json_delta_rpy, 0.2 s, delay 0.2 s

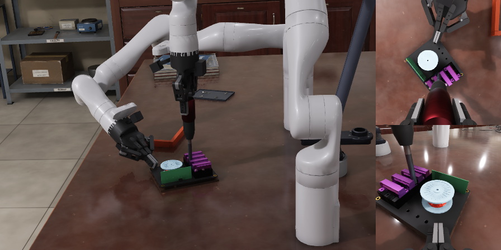R 491 -12 797, -68 52 -52, 60 80 1, 0. L 373 12 971, 1 2 -100, -24 -97 -2, 38. Camera 175 1571 1524, 12 -92 -36, -99 -10 -7

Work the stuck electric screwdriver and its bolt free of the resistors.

{"left": {"grip": 0.67}}
